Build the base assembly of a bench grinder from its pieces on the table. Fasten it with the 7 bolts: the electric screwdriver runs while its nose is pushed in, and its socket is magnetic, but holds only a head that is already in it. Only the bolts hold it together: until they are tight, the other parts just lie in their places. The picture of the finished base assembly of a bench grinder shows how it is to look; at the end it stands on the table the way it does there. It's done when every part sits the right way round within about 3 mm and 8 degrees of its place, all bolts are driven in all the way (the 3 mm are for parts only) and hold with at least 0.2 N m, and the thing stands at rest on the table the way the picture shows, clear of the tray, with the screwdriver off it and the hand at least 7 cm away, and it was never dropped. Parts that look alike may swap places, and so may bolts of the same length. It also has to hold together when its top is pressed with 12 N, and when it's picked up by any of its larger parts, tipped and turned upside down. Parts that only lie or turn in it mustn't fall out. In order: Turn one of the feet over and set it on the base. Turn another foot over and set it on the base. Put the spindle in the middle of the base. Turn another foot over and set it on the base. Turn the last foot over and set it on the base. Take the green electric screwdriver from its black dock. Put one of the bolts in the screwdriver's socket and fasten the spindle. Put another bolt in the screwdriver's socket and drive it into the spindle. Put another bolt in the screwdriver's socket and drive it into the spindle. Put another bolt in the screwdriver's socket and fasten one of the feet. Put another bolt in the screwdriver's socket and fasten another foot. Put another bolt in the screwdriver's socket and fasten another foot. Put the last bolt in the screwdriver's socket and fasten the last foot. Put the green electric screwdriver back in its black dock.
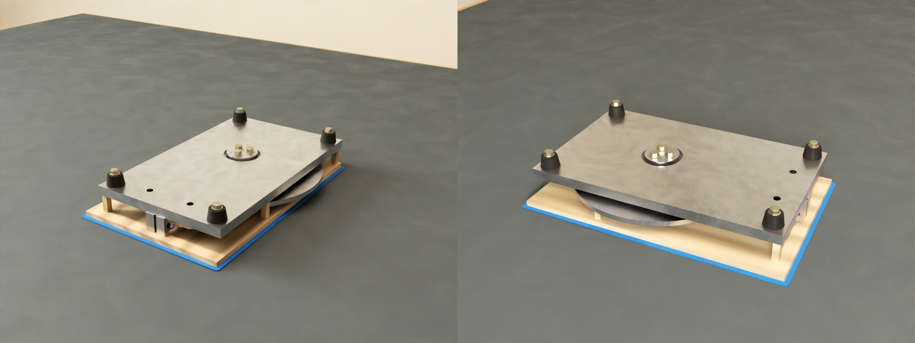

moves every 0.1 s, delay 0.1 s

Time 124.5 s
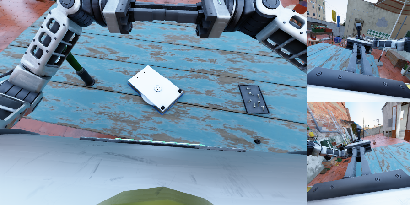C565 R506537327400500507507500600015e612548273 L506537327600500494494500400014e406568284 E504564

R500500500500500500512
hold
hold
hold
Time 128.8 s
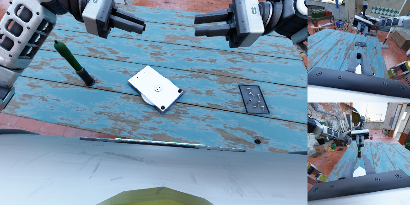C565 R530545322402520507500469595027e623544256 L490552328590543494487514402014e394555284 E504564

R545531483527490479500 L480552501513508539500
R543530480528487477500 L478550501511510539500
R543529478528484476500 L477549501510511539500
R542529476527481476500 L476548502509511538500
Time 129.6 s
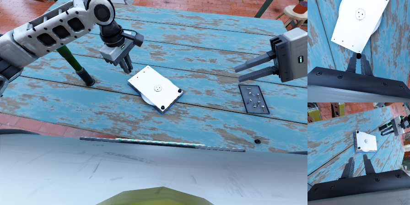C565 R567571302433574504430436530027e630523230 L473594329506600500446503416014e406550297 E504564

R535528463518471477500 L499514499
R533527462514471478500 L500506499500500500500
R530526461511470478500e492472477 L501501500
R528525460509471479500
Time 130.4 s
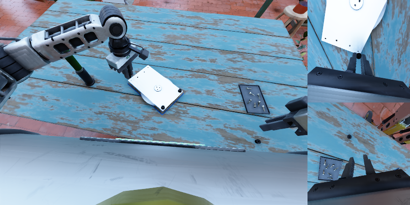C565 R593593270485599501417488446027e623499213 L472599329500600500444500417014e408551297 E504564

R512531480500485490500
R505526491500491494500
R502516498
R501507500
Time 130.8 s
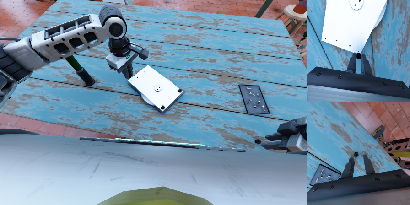C565 R599606260500600500431500428027e624500217 L472599329500600500444500417014e407551297 E504564

hold
hold
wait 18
L500501500
L501506501e500499500
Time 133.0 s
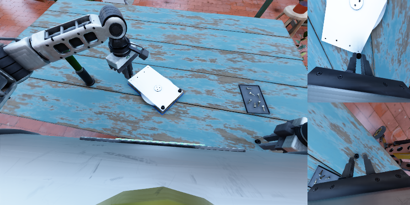C565 R599607260500600500431500428027e625501217 L472599329500600500444500417014e407551297 E504564

L501511501
L501514501
L502515501
L501511501
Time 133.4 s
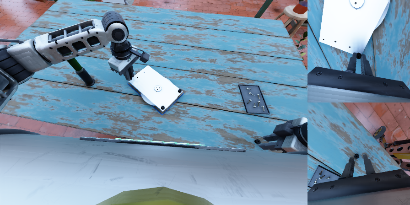C565 R599608260500600501431500428027e625501217 L472604329500600500444500417014e408553297 E504564

L500506500
hold
L500501500500500500515
L500501500500500500513
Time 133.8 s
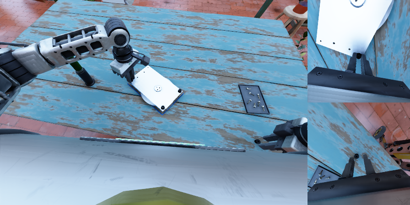C565 R599608260500600500431500428027e625501217 L473606330500600500444500417014e408553297 E504564

hold
hold
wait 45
R501502501 L500499500
R502506504 L500496500
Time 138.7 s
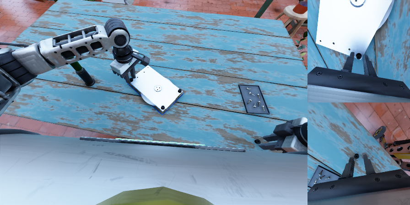C565 R599608260500600501431500428027e625501217 L473607329500600500444500417027e408553296 E504564

R502510505 L500488500500499498500
R502513504 L502478499499498494500
R501512502 L506467500499496487500
R500509501 L512457500497492478500
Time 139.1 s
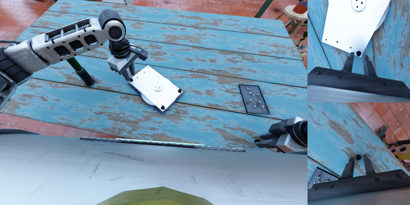C565 R600612262500600500431500428027e626505219 L473600329507600499446503416027e407552296 E504564

R500505500 L517451499495490470500
L519449497493489465500e476498482
R500500500500500500473 L520449497491489462500
L519449498489489460500
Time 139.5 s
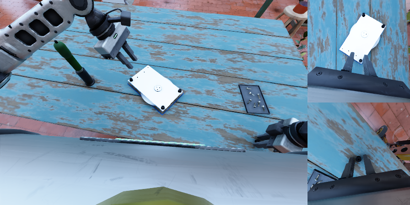C565 R600614262500600500431500428023e627507220 L481578329551586497465517408027e398550290 E504564

L517449499487491460500
L515446500486492460500
L514444501486494462500
L514444500486496464500
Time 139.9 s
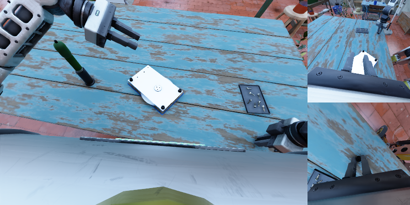C565 R600614262500600500431500428015e627507220 L488555328590542494487513402027e392555282 E504564

L518452499487497469500
L523470499491498478500
L524485498494500487500
L517495498497500494500
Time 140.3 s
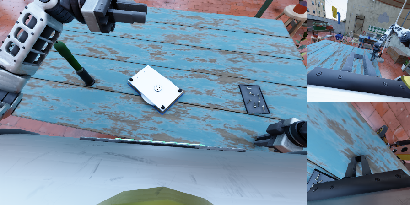C565 R600614262500600500431500428015e627507220 L496537328600504494494501400027e397563280 E504564

L509499499
L503500500500500499500
hold
L500501500
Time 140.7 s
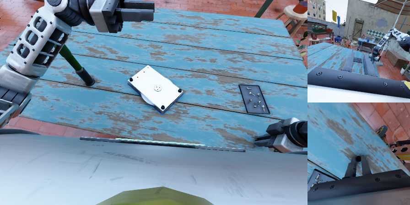C565 R600614262500600500431500428015e627507220 L499537328600500494494500400027e400566282 E504564

hold
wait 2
R500498500
R500494500
R499485500500502501500
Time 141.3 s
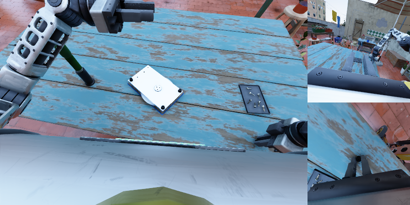C565 R600613262500600500431500428015e627506220 L499537328600500494494500400027e400566282 E504564

R498473500500506504500
R489466506499512508500e491481484
R476466517499517511500
R467468525498521514500
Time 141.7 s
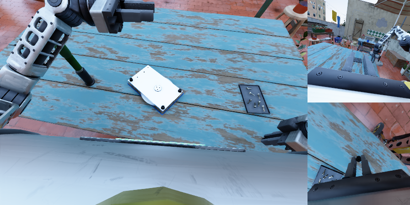C565 R598603263494600500424496435015e624499215 L499537328600500494494500400027e401566282 E504564

R463470528497525517500
R461472529495527519500
R459473530492528520500
R458473531489529521500
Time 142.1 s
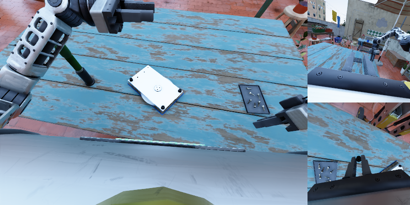C565 R583590275471596502410473466015e625504216 L499537328600500494494500400027e401566282 E504564

R458474530487529523500
R459474529485529523500
R460473529482529523500
R460472529479527524500
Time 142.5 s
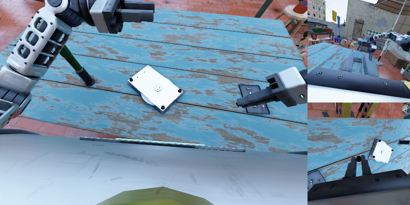C565 R564578288443582503419443513015e629515224 L499537328600500494494500400027e400566282 E504564

R460471530477525525500
R461470530475522525500
R463470529473520524500
R463470529472517523500e493527531
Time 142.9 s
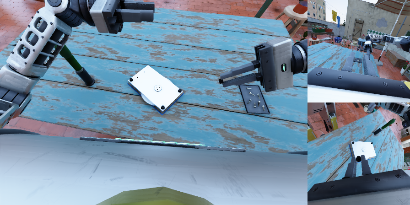C565 R547565300418558505456433560015e629530236 L499537328600500494494500400027e400566282 E504564

R463470529473515523500
R464469529473512522500
R464469528474509520500
R464470528475506519500
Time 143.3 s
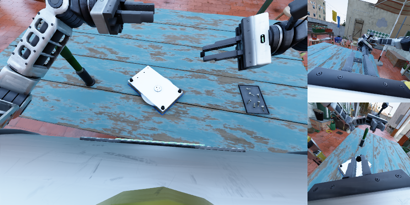C565 R529551314404526506495462592015e623545255 L499537328600500494494500400027e400566281 E504564

R464471528477505517500
R464475524481503514500
R465483518485502511500
R472491511490501508500e481514520
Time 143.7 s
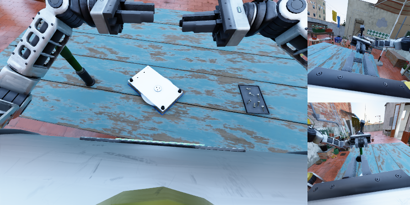C565 R515540324400506506505490599015e615550267 L499537328600500494494500400027e401566281 E504564

R482496505496501504500
R491499502
hold
hold
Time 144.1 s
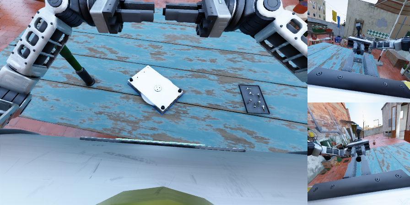C565 R506537327400499507507500600015e609553273 L499537328600500494494500400027e401566282 E504564

hold
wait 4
L504500500
L508500500
L512499500
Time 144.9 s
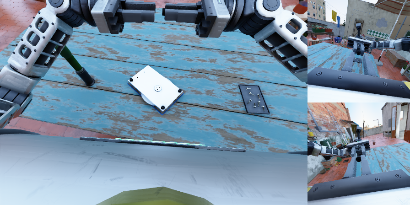C565 R506537327400500507507500600015e610553273 L500537327600500494494500400027e401566282 E504564

L513499500
L511500500
L506500500
hold
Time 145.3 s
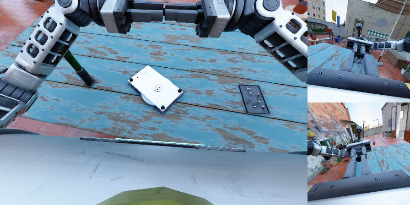C565 R506537327400500507507500600015e609553273 L505537328600500494494500400027e404566284 E504564

L501500499
L501500500500500500473
L500500500
hold
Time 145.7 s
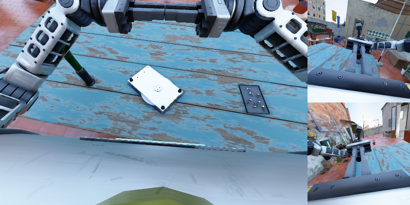C565 R506537327400500507507500600015e609553273 L506537327600500494494500400014e404566284 E504564

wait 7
R500500500500500500514
R500500500500500500512
L500500500
hold
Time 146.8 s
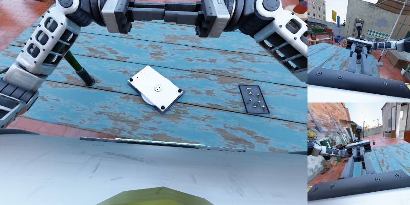C565 R506537327400500507507500600027e609553273 L506537327600500494494500400014e404566284 E504564

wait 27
R502500500 L499500500
R505500499 L496500500
R513501498500500499503 L489500500501500502500
R525502498500500496500 L478501502503500505500
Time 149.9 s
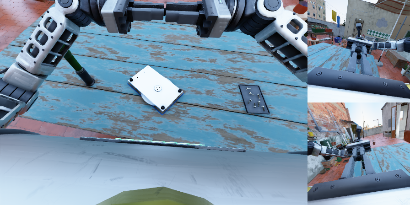C565 R507537327400500507507500600027e610553272 L505537327600500494494500400014e404566284 E504564

R536507498499500492493 L473509505505501512500
R542517497499500488500 L478528510508501521500
R546526497499500485500 L487543516512502529500
R546531498499500482497 L496551519514504535500
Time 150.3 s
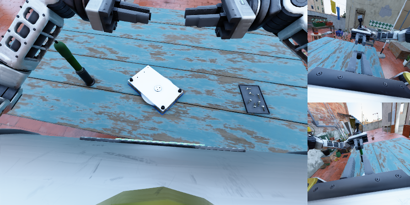C565 R521540326401511507507500600023e617548265 L495542330598518494492506400014e397560283 E504564

R545533498499499480494 L500552519514506539500
R544533497499499479500 L499551520513508540500
R544534497499500477496 L497549520513509540500
R545535498498500476500 L497549520511510540500
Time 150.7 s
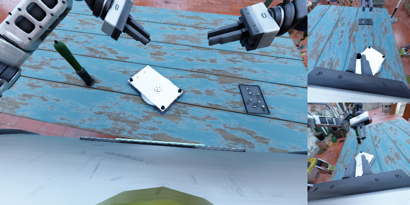C565 R543556325410543506507499600013e624540256 L494567339567574494473518405014e407548298 E504564

R548534499498500476500 L497549520509511538500
R550534499498499475500 L497549520507511535500
R551532498499499475500 L496545517506510531500
R550531497499500475500 L496538511504507522500e532497509
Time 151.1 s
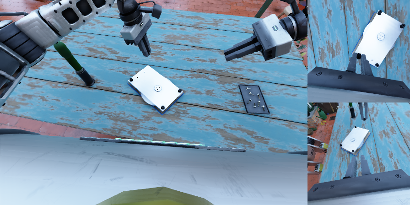C565 R564571324431572504506499600013e625536253 L492589348518598498450507414014e426543308 E504564

R549529497499500475503 L498529504502505513500
R549528496498499476500 L500518501501502506500
R551528495498499477495 L501509499
R551528495499500478500 L501503499
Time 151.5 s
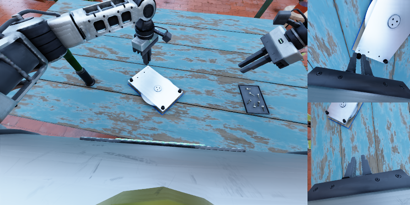C565 R584583323457590503505499600016e626535252 L491599350500600500445500417014e432544309 E504564

R549529495499500479500
R548530496499500482500
R542531497499500484500
R528533499499500487500e499503503
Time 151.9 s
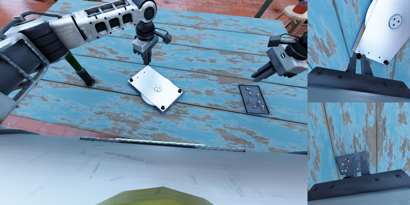C565 R605595321486599501504499600011e626535250 L492600350500600500445500417014e432544309 E504564

R514530500499500492500
R505520501500500496500
R500511499
R499505499
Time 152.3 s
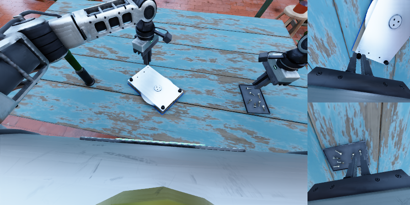C565 R614607321500600500504500600011e626537251 L492599349500600500445500417014e432544309 E504564

R500501500
hold
hold
hold
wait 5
